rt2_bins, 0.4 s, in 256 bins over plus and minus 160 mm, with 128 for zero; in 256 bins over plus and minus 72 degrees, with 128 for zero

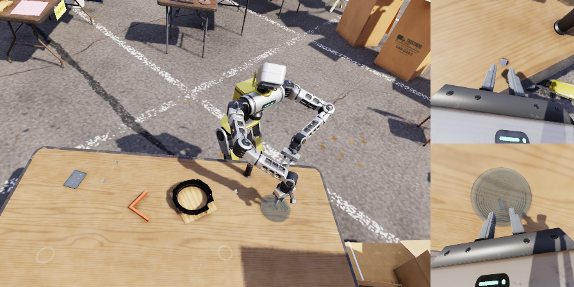R 556 -264 95, 0 0 -100, -16 -99 0, 30. L 383 -23 42, 16 -55 -82, -96 -29 0, 26. Base. Camera 894 -1170 1396, -49 48 -73, 60 79 12

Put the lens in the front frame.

0 126 131 94 128 128 129 185 128 128 128 128 128 128 196 128 128 128
